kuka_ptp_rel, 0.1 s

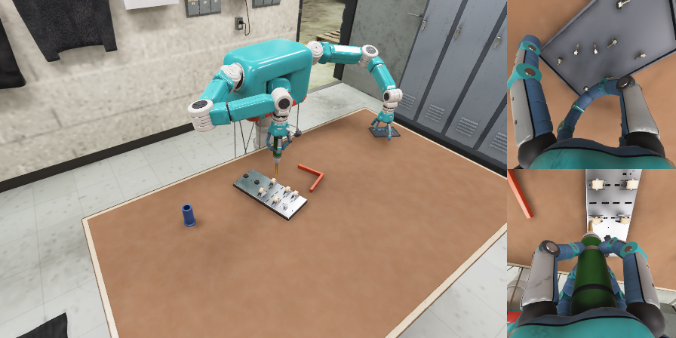R joints 64 69 -48 119 -88 101 8, 400 -290 212, 0 -2 -100, -58 -81 2, 28, tips 0 -21 121, 22 0 122, 0 20 123, -19 0 122. L joints 57 73 -74 88 -93 68 93, 464 450 26, 0 0 -100, 41 91 0, 0, tips 0 5 111, 79 0 120, 0 -6 111, -80 0 120. Torso joints 416. Base. Camera 1071 -954 895, -60 48 -65, 63 78 0

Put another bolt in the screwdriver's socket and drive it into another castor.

R: GRIP(12.8)
R: SET_index({index_x 0.0, index_y 0.0, index_z 1.0})
L: PTP_REL {A1 0.04, A2 0.21, A3 0.05, A4 0.28, A5 0.04, A6 0.09, A7 0.09}
